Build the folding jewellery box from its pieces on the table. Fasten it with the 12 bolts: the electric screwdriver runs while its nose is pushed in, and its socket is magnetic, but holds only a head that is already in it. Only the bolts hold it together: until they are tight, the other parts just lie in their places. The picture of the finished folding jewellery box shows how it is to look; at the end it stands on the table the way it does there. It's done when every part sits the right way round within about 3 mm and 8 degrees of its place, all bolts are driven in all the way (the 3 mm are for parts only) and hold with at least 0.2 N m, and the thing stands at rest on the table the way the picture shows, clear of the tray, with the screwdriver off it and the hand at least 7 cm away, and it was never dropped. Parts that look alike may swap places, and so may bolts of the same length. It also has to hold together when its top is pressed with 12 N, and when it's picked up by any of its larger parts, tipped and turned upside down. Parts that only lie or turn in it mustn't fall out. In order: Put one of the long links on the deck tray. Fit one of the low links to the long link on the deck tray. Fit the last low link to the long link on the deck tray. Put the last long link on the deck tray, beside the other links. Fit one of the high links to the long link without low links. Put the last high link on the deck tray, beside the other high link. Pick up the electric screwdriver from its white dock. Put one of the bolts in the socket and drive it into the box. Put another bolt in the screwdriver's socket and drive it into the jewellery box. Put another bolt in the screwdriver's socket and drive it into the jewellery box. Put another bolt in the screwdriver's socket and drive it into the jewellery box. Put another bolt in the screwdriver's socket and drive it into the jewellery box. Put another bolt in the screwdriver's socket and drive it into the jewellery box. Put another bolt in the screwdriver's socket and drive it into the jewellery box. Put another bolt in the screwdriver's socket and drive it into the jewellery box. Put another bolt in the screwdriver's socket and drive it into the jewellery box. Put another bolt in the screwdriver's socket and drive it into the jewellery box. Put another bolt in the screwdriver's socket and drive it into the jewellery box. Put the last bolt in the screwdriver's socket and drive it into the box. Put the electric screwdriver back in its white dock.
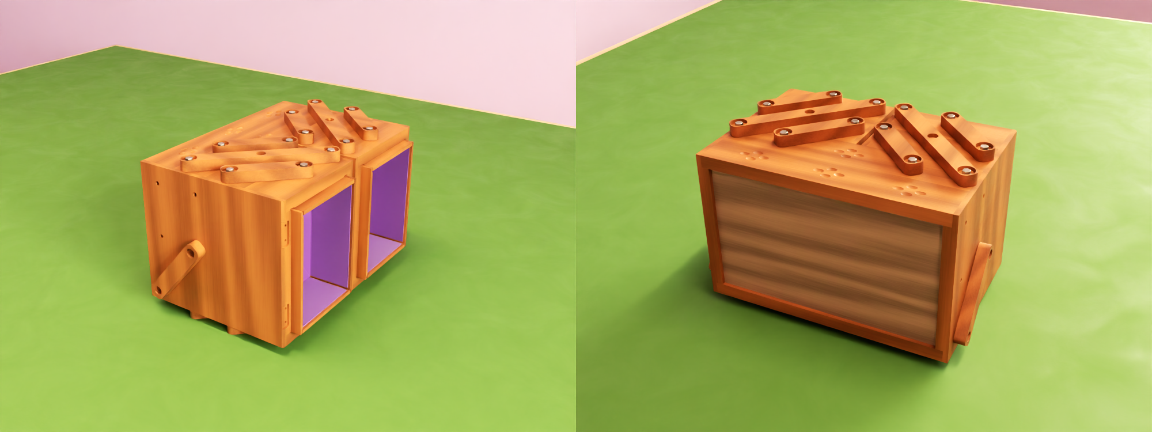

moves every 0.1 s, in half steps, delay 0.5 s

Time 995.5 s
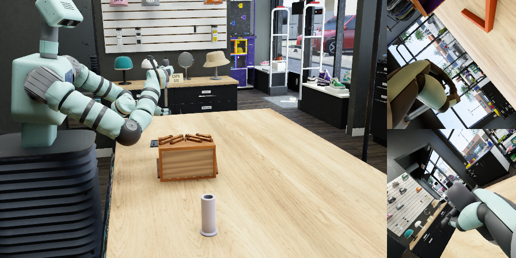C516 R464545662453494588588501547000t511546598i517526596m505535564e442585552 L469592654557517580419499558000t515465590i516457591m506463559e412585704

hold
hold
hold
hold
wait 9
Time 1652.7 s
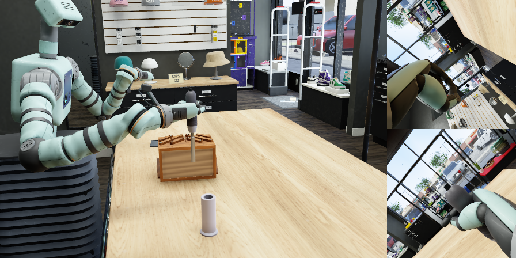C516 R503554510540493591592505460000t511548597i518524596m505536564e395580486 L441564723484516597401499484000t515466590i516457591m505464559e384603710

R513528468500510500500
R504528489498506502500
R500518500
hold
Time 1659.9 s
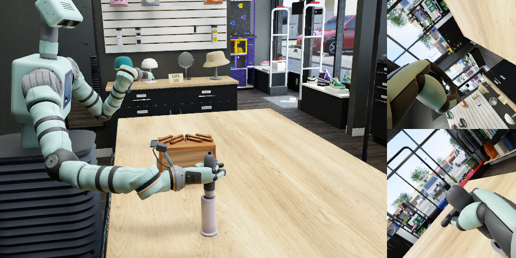C516 R515590486560497580580508440000t511548597i518524596m505536564e404593499 L441564723484516597401499484000t515466590i516457591m505464559e384603710

R498508500i501493495
R500496500
hold
hold
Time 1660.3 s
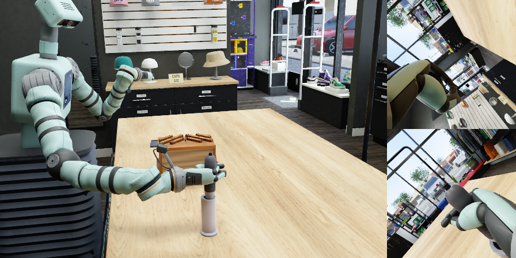C516 R515591486560497580580508440000t511548597i518524596m505536564e405593499 L441564723484517597401499484000t515466590i516457591m505464559e384603710

hold
hold
Ri502493494
hold
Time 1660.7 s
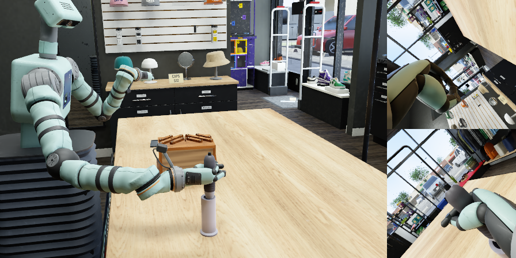C516 R515591486560497580580508440000t511548597i517524596m505536564e405593499 L441564723484516597401499484000t515466590i516457591m505464559e384603710

Ri501494495
Ri501495497
hold
hold
Ri501493495
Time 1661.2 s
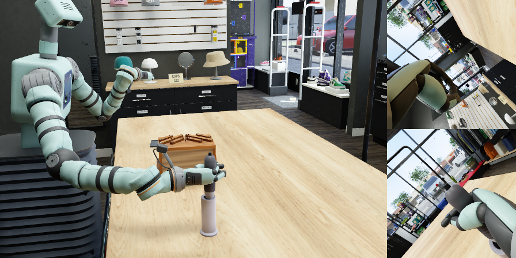C516 R515591486560497580580508440000t511548597i518524595m505536564e405593499 L441564723484517597401499484000t515466590i516457591m505464559e384603710

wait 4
Ri502493494
R498496500
R498492500i502494495
R498490500t507510494i501495497
R498486502i501496498
R496486503500500498500i501495497
Rt507509495i501493495
Rt507509496
hold
hold
Rt507510494
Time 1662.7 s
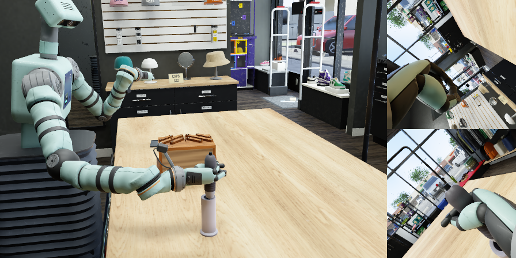C516 R515590485560497580580508440000t511548596i518525596m505536564e405592499 L441564723484516597401499484000t515466590i516457591m505464559e384603710

Rt507511494
hold
Rt507510495i502493494
hold
hold
Ri501495497
Ri501496498
Ri501495497
Ri501493495
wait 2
Ri502493494
hold
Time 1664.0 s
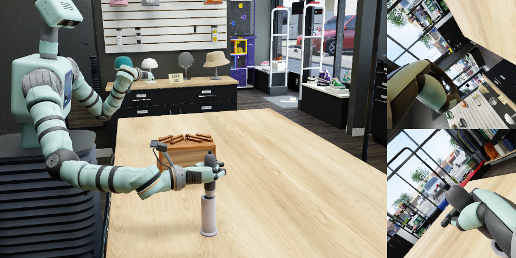C516 R515590485560496580580508440000t511548597i518524595m505536564e405592499 L441564723484516597401499484000t515466590i516457591m505464559e384603710

hold
Ri501495497
Ri501496498
Ri501495497
Ri501493495
hold
R497494505
R493494509i502493494
R491496509
R493502507
R497504505i501495497
R498504502i501496498
R498504502i501495497
R496504503i501493495
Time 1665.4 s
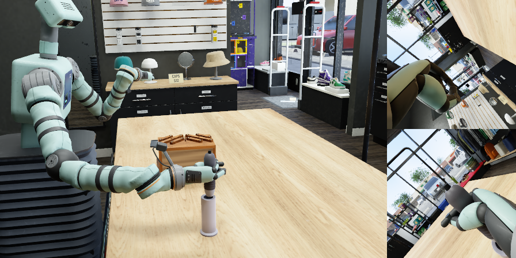C516 R514590486560496580580508440000t511548597i518524595m505536564e404593499 L441564723484516597401499484000t515466590i516457591m505464559e384603710

R496502503
hold
Ri502493494
hold
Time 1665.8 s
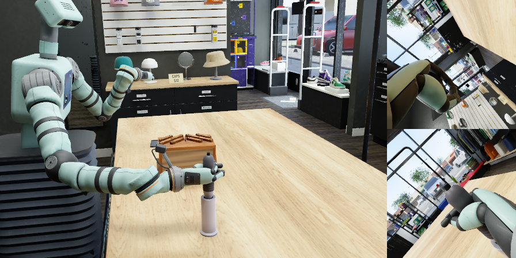C516 R514592487560496580580507440000t511548597i518525596m505536564e404594500 L441564723484516597401499484000t515466590i516457591m505464559e384603710

hold
Ri501495497
Ri501496498
Ri501495497
Ri501493495
hold
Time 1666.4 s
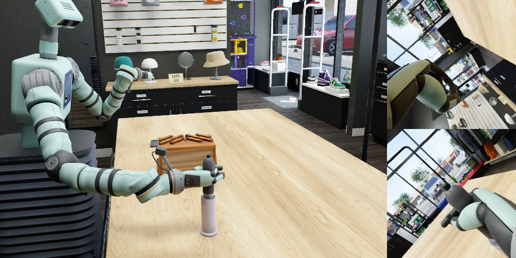C516 R514593487560496580580508440000t511548597i518524595m505536564e404594500 L441564723484516597401499484000t515466590i516457591m505464559e384603710

hold
Ri502493494
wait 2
Ri501495497
hold
R498496502500500500500t506510495i501496498
Rt505505499i499504503m500499501
Rt502488507i497522510m500502515
Rt501465510i498546511m499519534
Rt501449506i501557507m500547540
Rt503456504i503551505m498547531
Rt504472498i505525497m502533509
Rt502485496i503511497m502517499
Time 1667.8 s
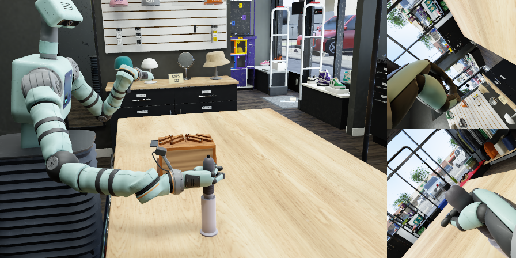C516 R514593487560496580580508440000t510547598i517527597m505535565e404594500 L441564723484516597401499484000t515466590i516457591m505464559e384603710

hold
hold
Rt500498500m500502500
R493496497t500499500i500499500m500499500
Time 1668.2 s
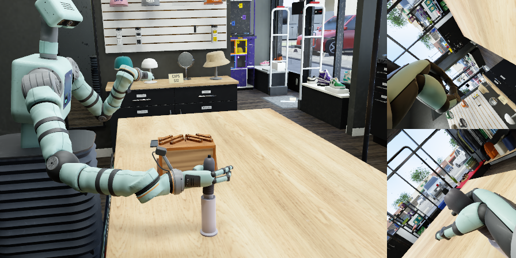C516 R514593487560496580580508440066t511501606i518582607m504578606e404594500 L441564723484516597401499484000t515466590i516457591m505464559e384603710

R486496486m500499500
R478496473t500502501i500498501m500498500
R471494466
R468496460t500503501i500497501m500497500
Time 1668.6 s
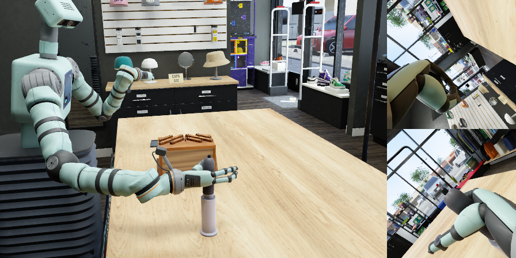C516 R514593487560496580580508440081t513490603i520589604m506589605e404594500 L441564723484516597401499484000t515466590i516457591m505464559e384603710

R466498459t500505501i500495501m500496500
R466496459t500514503i500491502m500492501
R466494459t500526503i500486502m500486501
R466484459t500497499i500502499m500501500
